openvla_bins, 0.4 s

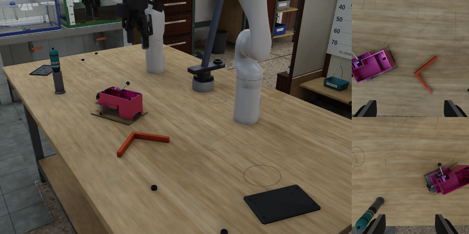R -321 -401 1283, 1 89 45, 55 37 -74, 67. L -120 -235 1051, 0 89 46, 59 37 -72, 85. Camera 586, 0 -89 -46

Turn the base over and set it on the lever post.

157 154 111 117 152 136 115 154 157 110 128 63 94 255
